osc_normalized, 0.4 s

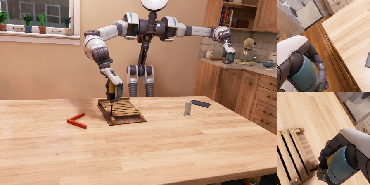R 885 -482 141, -6 -13 -99, 76 64 -13, 21, tips 22 39 152, 34 79 154, 10 82 154. L 597 482 305, 0 0 -100, -100 0 0, 0, tips 24 -50 133, 28 -64 135, 9 -54 88. Base. Camera 2050 -702 539, -91 30 -29, 29 96 8

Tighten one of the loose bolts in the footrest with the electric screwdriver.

[0.000, 0.000, -0.026, 0.000, 0.000, 0.000, 0.90, 0.000, 0.000, 0.000, 0.000, 0.000, 0.000, 0.000, 0.000, 0.000, 0.000, 0.000, 0.000, 0.000, 0.000, 0.000, 1.00, 0.000, 0.000, 0.000, 0.000, 0.000, 0.000, 0.000, 0.000, 0.000, 0.000, 0.000, 0.000]
